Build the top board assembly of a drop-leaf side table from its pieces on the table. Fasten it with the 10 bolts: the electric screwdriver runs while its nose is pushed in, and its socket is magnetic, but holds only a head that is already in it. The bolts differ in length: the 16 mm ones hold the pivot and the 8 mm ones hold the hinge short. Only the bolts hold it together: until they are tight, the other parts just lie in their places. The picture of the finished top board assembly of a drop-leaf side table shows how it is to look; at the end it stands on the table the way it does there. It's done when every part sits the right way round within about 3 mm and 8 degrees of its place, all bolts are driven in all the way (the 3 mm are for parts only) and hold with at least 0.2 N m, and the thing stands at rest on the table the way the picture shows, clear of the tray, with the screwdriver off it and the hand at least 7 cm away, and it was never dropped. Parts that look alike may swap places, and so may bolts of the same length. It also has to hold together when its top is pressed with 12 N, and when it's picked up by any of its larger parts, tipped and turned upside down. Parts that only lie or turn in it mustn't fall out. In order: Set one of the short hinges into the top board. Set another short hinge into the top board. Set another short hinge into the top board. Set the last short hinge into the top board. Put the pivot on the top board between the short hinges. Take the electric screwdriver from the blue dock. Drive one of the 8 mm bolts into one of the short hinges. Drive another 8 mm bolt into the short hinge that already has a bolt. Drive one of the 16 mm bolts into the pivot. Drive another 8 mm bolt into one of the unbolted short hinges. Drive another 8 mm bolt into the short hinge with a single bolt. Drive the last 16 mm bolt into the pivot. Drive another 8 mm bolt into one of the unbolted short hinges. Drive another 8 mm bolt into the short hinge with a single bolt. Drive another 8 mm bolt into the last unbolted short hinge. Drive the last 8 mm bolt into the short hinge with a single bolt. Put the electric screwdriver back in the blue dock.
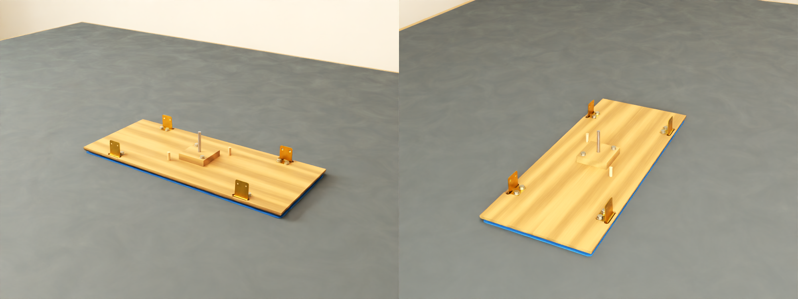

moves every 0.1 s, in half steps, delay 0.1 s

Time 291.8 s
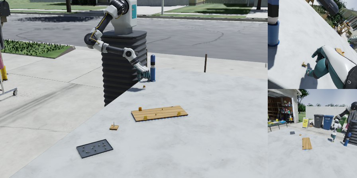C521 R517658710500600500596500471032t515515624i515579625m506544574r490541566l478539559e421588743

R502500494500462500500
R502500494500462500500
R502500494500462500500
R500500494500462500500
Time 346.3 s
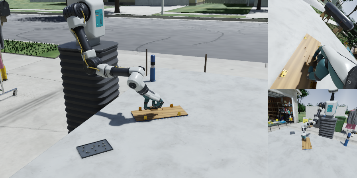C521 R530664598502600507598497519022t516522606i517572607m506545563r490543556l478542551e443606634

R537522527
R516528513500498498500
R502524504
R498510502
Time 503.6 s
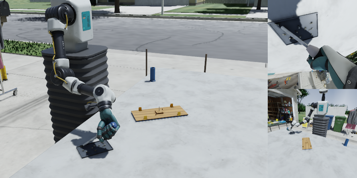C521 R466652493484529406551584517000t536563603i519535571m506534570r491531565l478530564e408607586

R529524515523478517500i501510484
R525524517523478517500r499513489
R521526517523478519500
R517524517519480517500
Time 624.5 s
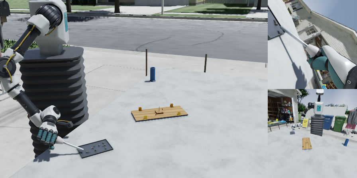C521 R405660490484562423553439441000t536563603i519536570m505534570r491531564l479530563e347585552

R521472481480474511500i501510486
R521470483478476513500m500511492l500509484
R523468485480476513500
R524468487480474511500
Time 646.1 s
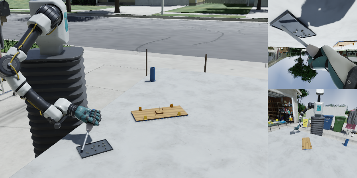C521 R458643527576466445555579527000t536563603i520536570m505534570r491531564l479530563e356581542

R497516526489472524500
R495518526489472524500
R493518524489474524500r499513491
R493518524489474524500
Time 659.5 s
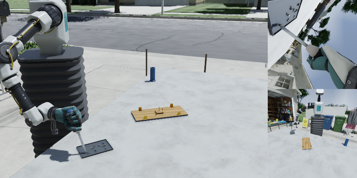C521 R439633490536500407593491536000t536563603i520536570m506534570r491531564l478530562e359565531

hold
R502498502
hold
hold
hold
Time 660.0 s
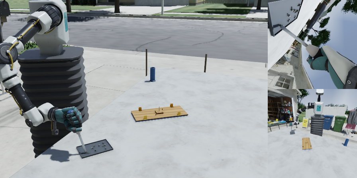C521 R439634490536500407593491536000t536563603i520536570m506534570r491531564l478530562e359566531

R502498504i501510487
hold
R502496502
Rl500509484
R502496502r499513491
hold
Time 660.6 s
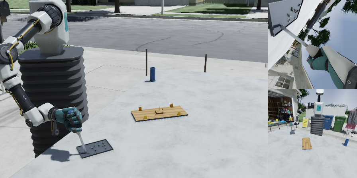C521 R439634490536500407593491536000t536563603i520536570m506534570r491531565l478530563e359566531

hold
Rm499511492
hold
Ri500510486
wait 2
Ri501510486r498512490
hold
R502498504
hold
R502496504
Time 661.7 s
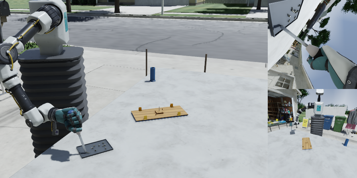C521 R439634490536500407593491536000t536563603i519536570m505534570r491531565l478530563e359566532

Rm500511491
hold
R502498502
hold
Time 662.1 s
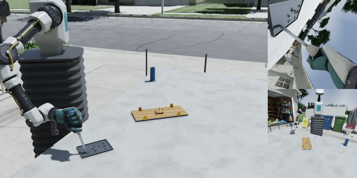C521 R439634490536500407593491536000t536563603i519536570m505534570r491531565l478530563e359566532

hold
R502496502
Rl500508483
hold
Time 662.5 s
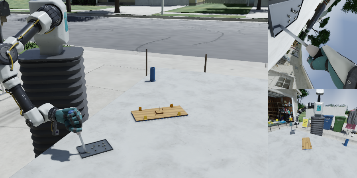C521 R439634490536500407593490536000t536563603i519536570m505534570r491531565l478530563e359566532

hold
hold
hold
Rr499512490
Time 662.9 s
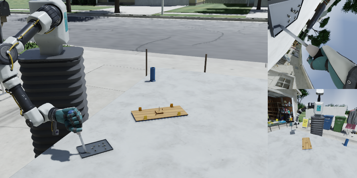C521 R439634490536500407593491536000t536563603i519536570m505534570r491531565l478530563e359566532

R502496502500502500500i502510486
R498496504500512500500
R492496506500524500500
R490496510500532500500
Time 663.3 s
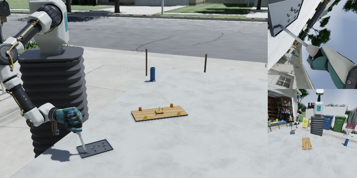C521 R438634490530500405595490530000t536563603i520536570m505534570r491531564l478530562e357568533

R490496512500534500500
R490496512500534502500i501510486
R490496512502534502500
R492498512502534500500
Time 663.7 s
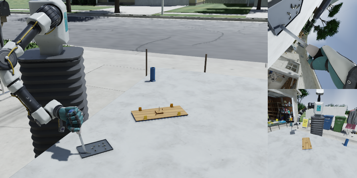C521 R435634492506499400599491506000t536563603i520536570m505534570r491531564l478530562e355576539

R492498512500536500500
R492496514500534500500
R492496514502534500500
R494496514502534500500
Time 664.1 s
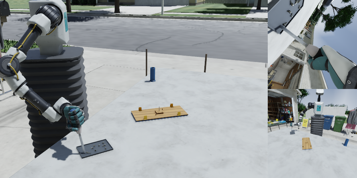C521 R431635494481499402598491482000t536563603i520536570m505534570r491531564l478530562e356586547

R496496514500534500500
R496498514500534500500r498512490
R496498514500534500500
R497496516500534500500
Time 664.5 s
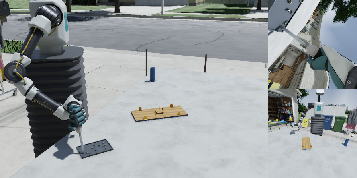C521 R429635497458499409590492458000t536563603i520536570m505534570r491531564l478530562e361595554

R497496516500534500500l501509483
R498496514502536500500
R499496514502536498500
R501498514500534498500i500510486
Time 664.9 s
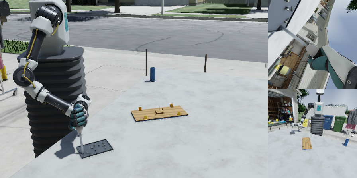C521 R427635500436499423577492437000t536563603i520536570m505534570r491531564l479530563e370602559

R501498514500534500500
R501496514500534500500
R503496514500534500500
R504496510500524498500
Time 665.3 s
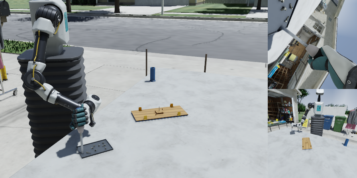C521 R426635503420499441559492420000t536563603i519536570m505534570r491531564l479530563e380606563

R502496506l500508483
hold
Ri501510486
hold
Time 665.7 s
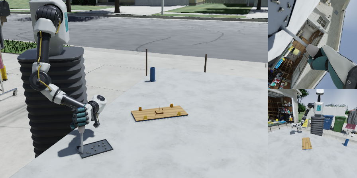C521 R426635504415499447553492416000t536563603i519536570m505534570r491531564l478530562e382606563

Rm500511491
Rr499513490
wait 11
Ri502510486r498513491
Rl500509484
hold
hold
hold
hold
hold
Ri501510486
hold
R502496502500500498500r498512490
hold
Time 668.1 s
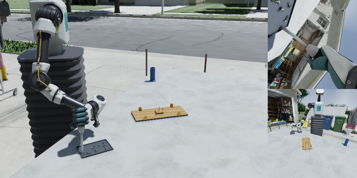C521 R426635504415499447553492416000t536563603i520536570m506534570r491531565l478530563e382606563

hold
hold
hold
Rm499511492
Ri500510485
hold
hold
hold
Ri501510486r499513490
Rm500511492
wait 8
R500492504
R500488504m500511491
R500484502
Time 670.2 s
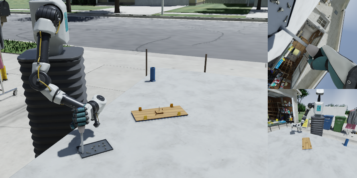C521 R426635504415499447553491416000t536563603i519536570m505534570r491531564l478530563e382606563

R500482502
R500484500500496500500
R500488498500488500500i502510486
R500490494498478500500
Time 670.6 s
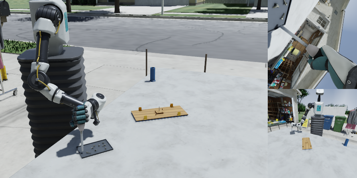C521 R426632504416499445555492417000t536563603i520536570m506534570r491531564l478530563e380605561

R502494492498468500500
R502496492500464500500i501510486
R502496492500464502500
R504494490500464502500
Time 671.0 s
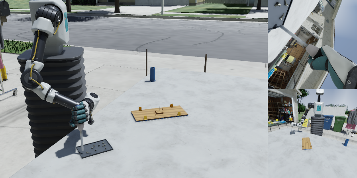C521 R427632501431498428572492431000t536563603i520536570m506534570r491531564l478530563e370601558

R504494490500462502500
R506494490500462502500l499508484
R506494492498464502500
R508494492498464500500
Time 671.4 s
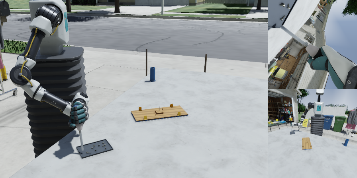C521 R429631498452496412588493453000t536563603i520536570m506534570r491531564l478530562e360594553

R508494492500464500500
R508496492500464502500l500509484
R508496492500464502500
R510496492498462502500
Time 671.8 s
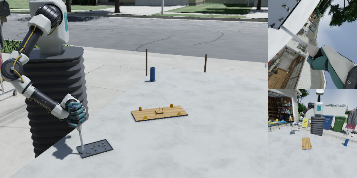C521 R431631496477495403597493477000t536563603i520536570m506534570r491531564l478530562e355584546

R512496494498462502500l500509484
R512496496498464502500
R512496496500464502500
R512496496500464502500
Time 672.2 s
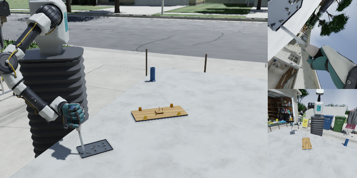C521 R434631494504492400600494504000t536563603i520536570m506534570r491531564l478530562e354575539

R512496496498464502500m499511492
R512496496498464502500
R512494498498462502500
R512494500498464502500m500511492l501509484
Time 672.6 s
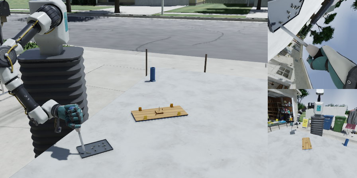C521 R438631493530491405595495530000t536563603i520536570m505534570r491531564l478530563e357567533

R512494500498464502500i500510487
R514494501500464502500
R512494498500464502500r498513490
R512494500498464502500
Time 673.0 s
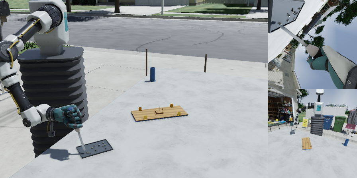C521 R441630494554490416584497554000t536563603i519536570m505534570r491531564l479530563e362562528

R512494502498464502500
R510494502498468502500
R508494502498476500500l500508483
R506496502500486500500
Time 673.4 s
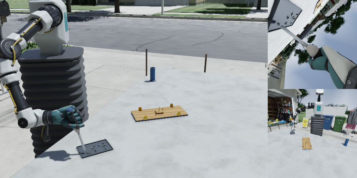C521 R443630494572489432568499573000t536563603i519536570m505534570r491531564l479530563e366561527

Ri501510486
R502494502500500502500
hold
hold
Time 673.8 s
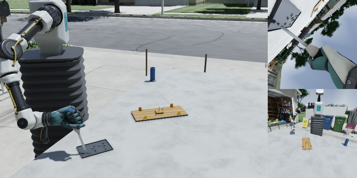C521 R444630494575489435565499576000t536563603i520536570m505534570r491531564l478530562e366561527

R502496502502500502500
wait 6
Rm500511491
hold
Ri502510487l500509484
hold
hold
hold
hold
hold
Ri501510486
hold
Rm499511492
hold
hold
hold
hold
hold
Ri500510486
hold
hold
hold
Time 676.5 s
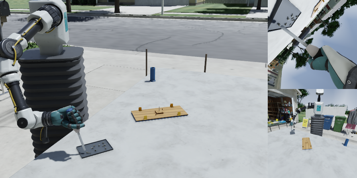C521 R444630494575489435565499576000t536563603i520536570m505534570r491531565l478530563e366561527

hold
hold
Ri501510486
Rm500511491
hold
Rr499513491
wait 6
Rr498513490
hold
hold
R502496504500500502500
R510500506500504504500
R516504509500506504500
R514506506500506502500
R506504502
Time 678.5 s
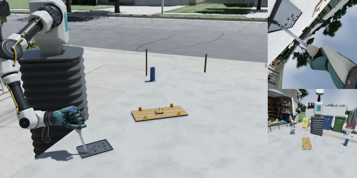C521 R446632495573490433568500573000t536563603i520536570m505534570r491531565l478530563e366562527

R502502500
R502498502i502510486
hold
hold
hold
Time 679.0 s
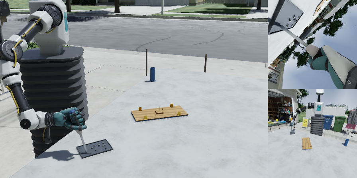C521 R446632495573490432568500573000t536563603i520536570m506534570r491531564l478530562e366563528

Ri501510486
hold
Rr499512490
Rl499508484
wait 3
R502496502l500509484
R504498502
Rl501509484
R502498504
R502498504
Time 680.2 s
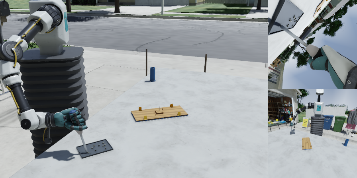C521 R446633495573490432568500573000t536563603i520536570m506534570r491531564l478530563e366564528

R502498502i500510486
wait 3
Ri501510486l500508484
hold
R502496504r498513490
hold
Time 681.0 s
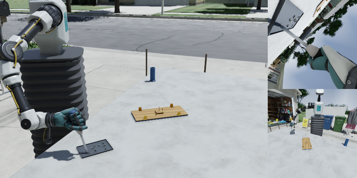C521 R446633495573490432568500573000t536563603i520536570m506534570r491531564l478530562e366564528

R502494502
hold
hold
hold
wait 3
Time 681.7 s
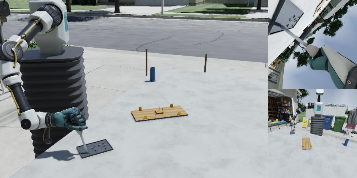C521 R446633495573490432568500573000t536563603i520536570m506534570r491531564l478530563e366563528

hold
hold
R502496502
R502498502m499511492
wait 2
R502496502m500511492
hold
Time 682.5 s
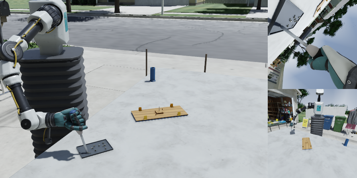C521 R446633495573490432568500573000t536563603i520536570m505534570r491531564l478530563e366564528

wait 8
Ri502510486
Rm500511491
R498496504500512500500
R494496504500526500500i501510486
R492496506500532502500
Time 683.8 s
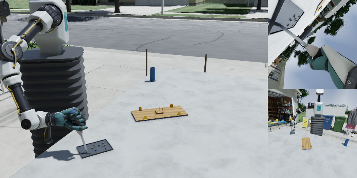C521 R445633494567490426574500567000t536563603i520536570m506534570r491531564l478530562e364564528

R492496506500532502500
R492496506500534500500
R490496504502534500500
R490496506502532502500
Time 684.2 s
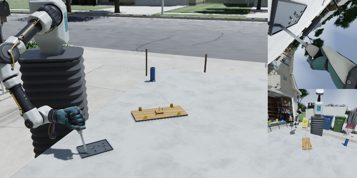C521 R442633494547490412588500547000t536563603i520536570m506534570r491531564l478530562e360566531

R492496506500532502500
R494496508500534500500
R492496506500534500500
R492496508500532500500
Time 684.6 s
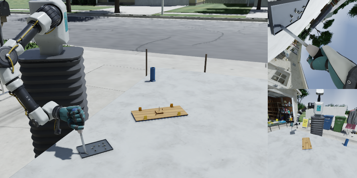C521 R439633495524490404597500525000t536563603i520536570m506534570r491531564l478530562e356572536

R494496508500532500500
R496496508500532500500
R494498508502534500500
R494498508502532500500
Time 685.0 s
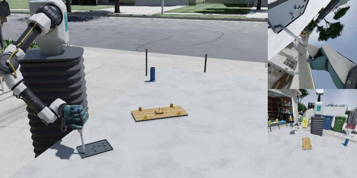C521 R437633495501490401600500501000t536563603i520536570m506534570r491531564l478530562e355580543

R494496508500532502500
R496496508500534502500i500510486m499511492
R496498510500534500500
R498496510502532500500
